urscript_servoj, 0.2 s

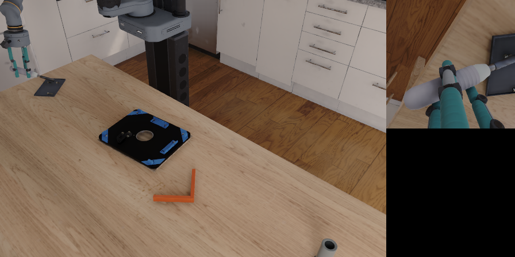R joints 12 17 50 92 9 38 51, 632 -202 818, 18 10 -98, -95 27 -15, 45. Torso joints 731. Base. Camera 1112 1354 1651, -56 -53 -64, -68 73 0
servoj([0.2010, 0.3018, 0.8666, 1.6042, 0.1552, 0.6705, 0.8957])
rq_move(166)
set_torso([0.731])
set_base([0.000, 0.000, 0.0000])

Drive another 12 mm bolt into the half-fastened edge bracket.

servoj([0.1918, 0.3007, 0.8700, 1.6077, 0.1589, 0.6616, 0.9063])
rq_move(195)
